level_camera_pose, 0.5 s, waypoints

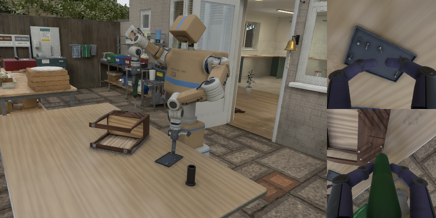R -174 326 1605, 0 100 1, 16 -1 99, 23, tips 0 -19 145, 0 20 146. L 78 612 1246, -2 100 -2, -10 -2 -99, 10, tips 0 14 130, 0 -13 131. Base. Camera 654, 1 28 96, 100 -4 0
R456581651500600501516499599023t500500500i500500500 L519653561498600498490498401010t500500500i500500500 B500500500

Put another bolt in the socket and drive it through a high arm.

R456581651500600501516499599007t500528486i500459477 L520657562500600500513500401011
